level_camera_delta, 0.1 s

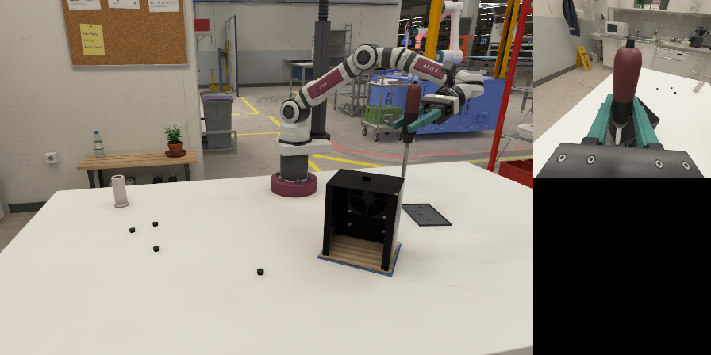R 314 171 816, -81 31 -50, -52 0 85, 31. Camera 497, 0 34 94, 100 1 0

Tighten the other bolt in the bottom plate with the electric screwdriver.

R501503500500500500470
